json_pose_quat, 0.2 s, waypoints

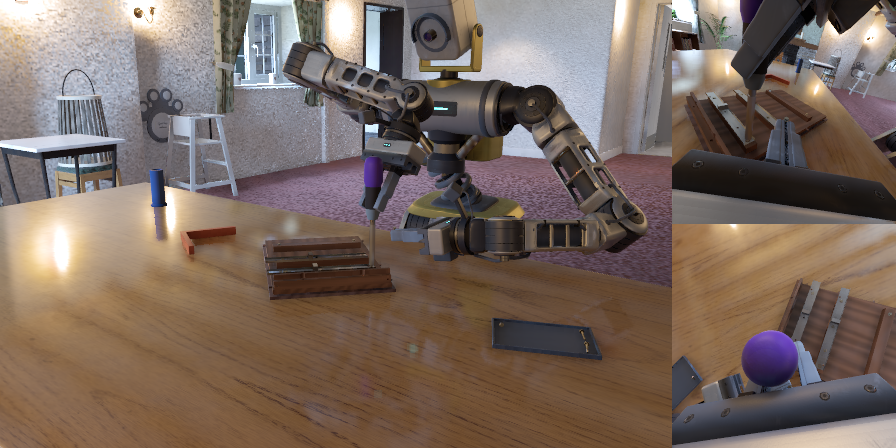R 453 65 915, 52 -10 -85, -19 -98 -1, 29. L 403 92 847, 1 -99 -16, -100 -1 -1, 2. Base. Camera 1312 636 1151, -77 -59 -26, -61 79 0
{"right": {"position": [0.453, 0.065, 0.915], "rotation": [0.024, 0.957, -0.095, 0.274], "gripper": 0.029}, "left": {"position": [0.403, 0.092, 0.847], "rotation": [0.454, 0.539, -0.540, 0.461], "gripper": 0.002}, "base": [0.000, 0.000, 0.000]}

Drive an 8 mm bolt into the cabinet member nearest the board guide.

{"right": {"position": [0.452, 0.064, 0.911], "rotation": [0.027, 0.958, -0.094, 0.268], "gripper": 0.000}, "left": {"position": [0.402, 0.091, 0.849], "rotation": [0.455, 0.538, -0.539, 0.461], "gripper": 0.000}, "base": [0.000, 0.000, -0.001]}
